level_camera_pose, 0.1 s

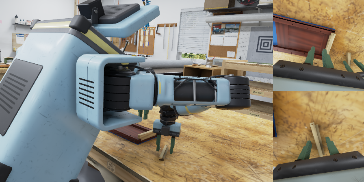R 149 423 919, -1 100 0, 95 1 -31, 46. L 54 340 1107, 0 100 1, 73 0 -69, 24. Base. Camera 447, 1 19 98, 100 -6 0
R537606480499600500595501469046 L514585527500600501573500431024 B500500500

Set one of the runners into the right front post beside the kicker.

R537607480499600500595501469046
